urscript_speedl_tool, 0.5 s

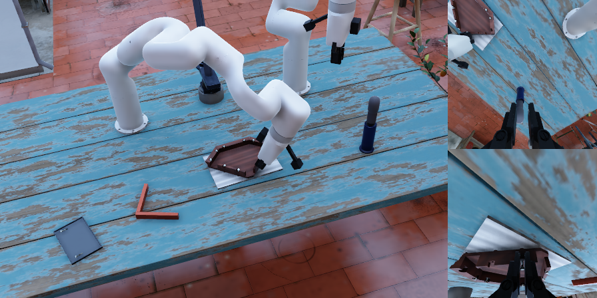R 47 1060 1113, -38 91 18, -50 -4 -87, 6. L 289 775 1269, 0 100 0, 43 0 90, 17. Camera 1113, -5 67 74, 100 7 0

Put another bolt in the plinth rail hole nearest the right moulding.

speedl(in_tool([0.000, 0.000, -0.001, 0.00, 0.00, 0.00]), a=5) # right
rq_move(195) # right
speedl(in_tool([0.000, 0.000, 0.000, 0.00, 0.00, 0.00]), a=5) # left
rq_move(205) # left
